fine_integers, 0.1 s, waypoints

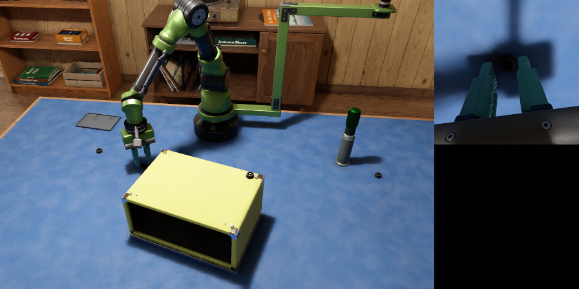R 244 -213 32, 0 0 -100, 50 -86 0, 27. Camera 1140 166 814, -78 -11 -61, -13 99 -1
24360,-21264,3225,-30304,-8203,3,2700

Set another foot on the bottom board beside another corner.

24339,-21275,2155,-30328,-8176,10,2700
